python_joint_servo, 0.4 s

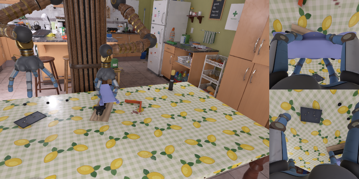R joints 74 66 -99 110 64 -89 -52, 585 -400 985, 0 0 -100, 0 100 0, 195, tips 0 -110 179, 146 0 158, 0 109 179, -146 0 158. L joints 32 54 -99 101 53 -89 -68, 565 14 891, -1 0 -100, 76 65 0, 116, tips 0 68 179, 67 0 179, -1 -67 179, -67 0 178. Torso joints 498. Base. Camera 1577 -232 1394, -83 37 -42, 38 92 6
right.servo_j([1.300, 1.154, -1.733, 1.922, 1.120, -1.562, -0.916])
right.gripper.move(0.195)
right.move_thumb(0.000, -0.110, 0.179)
right.move_index(0.146, 0.000, 0.158)
right.move_middle(0.000, 0.109, 0.179)
right.move_ring(-0.146, 0.000, 0.158)
left.servo_j([0.561, 0.944, -1.733, 1.764, 0.931, -1.559, -1.179])
left.gripper.move(0.116)
left.move_thumb(0.000, 0.068, 0.179)
left.move_index(0.067, 0.000, 0.179)
left.move_middle(-0.001, -0.067, 0.179)
left.move_ring(-0.067, 0.000, 0.178)
torso.move(0.498)
base.move(0.000, 0.000, 0.000)

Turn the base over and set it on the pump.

right.servo_j([1.300, 1.155, -1.733, 1.925, 1.120, -1.563, -0.914])
left.servo_j([0.516, 0.939, -1.754, 1.722, 0.920, -1.510, -1.237])
left.gripper.move(0.101)
left.move_thumb(-0.001, 0.056, 0.177)
left.move_index(0.050, -0.010, 0.176)
left.move_middle(0.009, -0.049, 0.176)
left.move_ring(-0.049, 0.010, 0.175)
base.move(0.000, 0.000, -0.001)
